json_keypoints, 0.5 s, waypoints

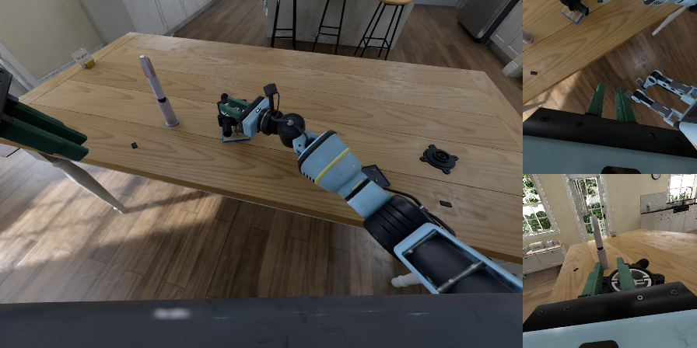R 704 86 902, 56 83 0, 83 -56 6, 26. L 404 256 1048, 21 -37 -91, -87 -50 0, 20. Base. Head -1 54. Camera 205 -1 1246, 59 -1 -81, -2 -100 0
{"right": {"points": [637.2, -13.4, 902.3, 685.2, 98.9, 901.0, 723.0, 73.5, 903.9]}, "left": {"points": [378.6, 300.1, 1157.2, 386.5, 246.0, 1048.4, 421.5, 266.2, 1048.5]}, "base": [0.0, 0.0, 0.000], "head": [-0.018, 0.943]}

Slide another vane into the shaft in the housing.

{"right": {"points": [640.9, -55.3, 945.2, 653.0, 60.5, 908.2, 694.1, 53.0, 926.7]}, "left": {"points": [378.9, 299.1, 1156.9, 386.9, 245.1, 1048.2, 421.9, 265.3, 1048.2]}, "base": [-0.6, -0.5, 0.001]}
